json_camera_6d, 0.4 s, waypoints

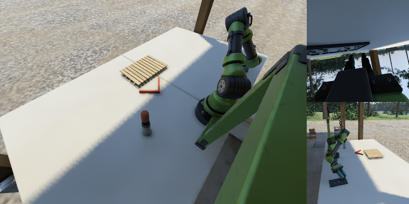R 630 -329 858, 12 -40 91, -99 -11 8, 25. Camera 1297, 0 -59 -80
{"arm": {"position": [0.630, -0.329, 0.858], "rotation": [-0.070, 0.910, 0.409, -0.990, -0.115, 0.084], "gripper": 0.025}}

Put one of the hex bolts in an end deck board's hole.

{"arm": {"position": [0.632, -0.333, 0.850], "rotation": [-0.071, 0.910, 0.408, -0.990, -0.115, 0.084], "gripper": 0.025}}
